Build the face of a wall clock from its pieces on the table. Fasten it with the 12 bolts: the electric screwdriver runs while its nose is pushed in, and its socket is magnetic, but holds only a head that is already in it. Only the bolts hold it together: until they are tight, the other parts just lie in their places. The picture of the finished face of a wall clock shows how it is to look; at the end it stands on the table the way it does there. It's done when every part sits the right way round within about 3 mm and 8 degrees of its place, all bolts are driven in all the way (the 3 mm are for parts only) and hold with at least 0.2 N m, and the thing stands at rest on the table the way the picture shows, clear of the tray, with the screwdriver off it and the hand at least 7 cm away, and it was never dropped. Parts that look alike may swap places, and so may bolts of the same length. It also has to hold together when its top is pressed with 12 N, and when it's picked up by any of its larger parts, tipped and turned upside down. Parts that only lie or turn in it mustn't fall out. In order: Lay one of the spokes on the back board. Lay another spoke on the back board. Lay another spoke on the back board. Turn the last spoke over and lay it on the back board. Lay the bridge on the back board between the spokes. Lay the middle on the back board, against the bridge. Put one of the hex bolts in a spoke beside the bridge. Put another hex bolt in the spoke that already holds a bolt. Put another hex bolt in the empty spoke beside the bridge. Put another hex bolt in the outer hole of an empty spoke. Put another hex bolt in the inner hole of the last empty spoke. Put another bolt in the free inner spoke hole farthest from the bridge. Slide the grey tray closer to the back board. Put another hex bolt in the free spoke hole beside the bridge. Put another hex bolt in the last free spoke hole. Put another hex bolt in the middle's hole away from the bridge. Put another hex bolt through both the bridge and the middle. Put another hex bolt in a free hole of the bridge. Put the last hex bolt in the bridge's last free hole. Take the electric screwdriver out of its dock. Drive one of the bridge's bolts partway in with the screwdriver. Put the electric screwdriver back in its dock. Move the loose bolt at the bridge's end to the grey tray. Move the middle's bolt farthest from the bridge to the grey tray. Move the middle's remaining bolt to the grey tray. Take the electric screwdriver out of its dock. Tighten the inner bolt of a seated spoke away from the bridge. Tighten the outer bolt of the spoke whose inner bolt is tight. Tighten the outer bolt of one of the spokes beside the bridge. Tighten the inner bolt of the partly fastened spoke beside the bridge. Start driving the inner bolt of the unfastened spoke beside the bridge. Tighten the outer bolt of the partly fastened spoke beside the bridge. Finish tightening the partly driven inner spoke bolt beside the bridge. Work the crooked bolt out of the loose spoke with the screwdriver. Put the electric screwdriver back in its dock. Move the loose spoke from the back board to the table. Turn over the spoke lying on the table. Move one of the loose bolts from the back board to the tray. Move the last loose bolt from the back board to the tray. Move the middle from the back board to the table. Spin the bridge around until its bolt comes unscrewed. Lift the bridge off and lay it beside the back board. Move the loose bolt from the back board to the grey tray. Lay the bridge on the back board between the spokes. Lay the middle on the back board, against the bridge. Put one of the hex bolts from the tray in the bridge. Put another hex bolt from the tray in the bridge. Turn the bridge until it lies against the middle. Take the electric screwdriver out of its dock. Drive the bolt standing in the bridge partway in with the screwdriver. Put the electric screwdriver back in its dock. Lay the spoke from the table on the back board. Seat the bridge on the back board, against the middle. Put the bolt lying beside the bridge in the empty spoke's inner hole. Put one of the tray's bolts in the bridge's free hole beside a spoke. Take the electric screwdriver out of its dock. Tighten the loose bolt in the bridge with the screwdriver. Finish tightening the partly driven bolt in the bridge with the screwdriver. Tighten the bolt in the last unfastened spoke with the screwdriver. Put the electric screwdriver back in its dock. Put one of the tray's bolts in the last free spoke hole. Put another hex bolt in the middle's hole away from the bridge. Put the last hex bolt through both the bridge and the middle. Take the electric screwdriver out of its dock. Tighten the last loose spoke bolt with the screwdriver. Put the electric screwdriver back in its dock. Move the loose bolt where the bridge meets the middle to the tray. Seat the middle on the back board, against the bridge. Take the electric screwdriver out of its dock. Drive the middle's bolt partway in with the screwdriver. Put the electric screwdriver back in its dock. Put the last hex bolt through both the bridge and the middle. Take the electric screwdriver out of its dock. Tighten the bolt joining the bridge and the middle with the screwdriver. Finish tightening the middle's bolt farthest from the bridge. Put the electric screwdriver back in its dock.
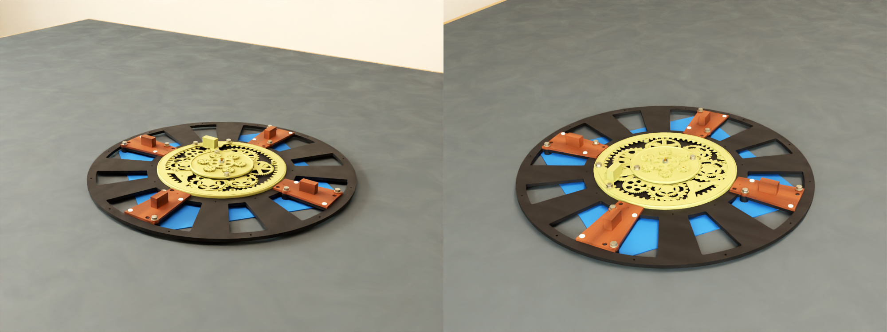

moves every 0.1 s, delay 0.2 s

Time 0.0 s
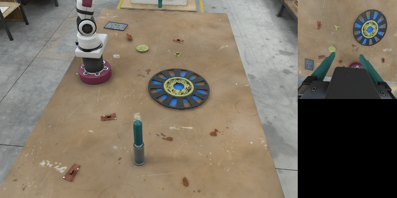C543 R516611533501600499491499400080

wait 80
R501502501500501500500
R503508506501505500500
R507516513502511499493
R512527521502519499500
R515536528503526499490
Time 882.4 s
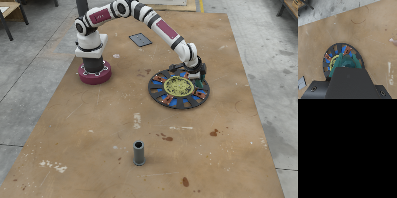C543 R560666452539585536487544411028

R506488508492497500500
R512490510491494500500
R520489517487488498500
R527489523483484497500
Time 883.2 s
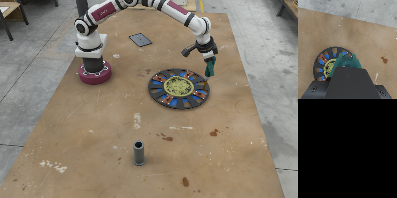C543 R573658464536592514513510401028

R506501505
R502500502499499500500
hold
hold
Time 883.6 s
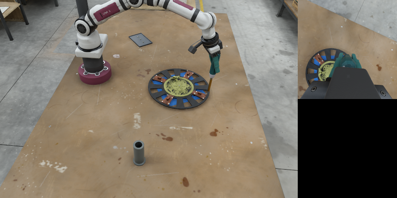C543 R578658468535593508524499403028

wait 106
R501498499500503501500
R503497498500508502500
R505498497499516504500
R507500496498522505500
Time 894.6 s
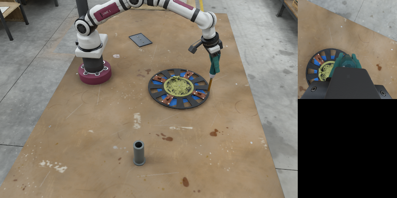C543 R578658468535593508523499403028

R507501497498520504500
R505502498499514502500
R503501500500508501500
R501500500
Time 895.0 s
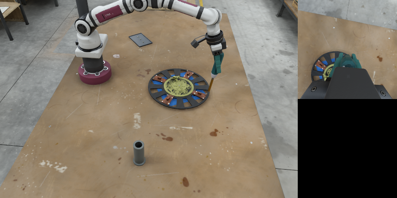C543 R580658467530595498499498400028

hold
hold
R500499500
hold
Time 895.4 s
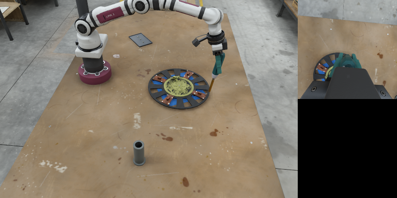C543 R581658467528596495489498401028

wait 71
R497498501500498500500
R493497502500493499500
R487496503501485498500
R479494505502476498500
R472495506502470497500
